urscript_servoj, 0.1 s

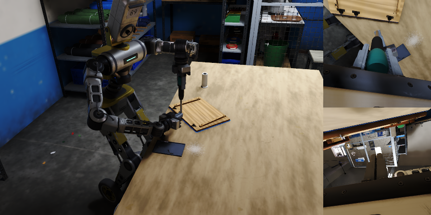R joints 55 41 -83 87 -18 42 -108, 442 -8 74, 0 99 -14, -100 0 0, 2. L joints 92 10 -68 83 89 -112 -49, 442 4 249, 0 -1 -100, 84 -54 1, 36. Torso joints 338. Base. Camera 1139 -1091 888, -52 69 -51, 81 59 -4
servoj([0.9615, 0.7231, -1.4515, 1.5139, -0.3111, 0.7340, -1.8782]) # right
rq_move(251) # right
servoj([1.6028, 0.1718, -1.1855, 1.4501, 1.5542, -1.9550, -0.8601]) # left
rq_move(172) # left
set_torso([0.338])
set_base([0.000, 0.000, 0.0000])

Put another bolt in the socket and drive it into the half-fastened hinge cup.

servoj([0.9615, 0.7232, -1.4501, 1.5137, -0.3101, 0.7359, -1.8788]) # right
rq_move(255) # right
servoj([1.6044, 0.1718, -1.1861, 1.4508, 1.5544, -1.9553, -0.8596]) # left
rq_move(195) # left
set_base([0.000, 0.000, -0.0004])
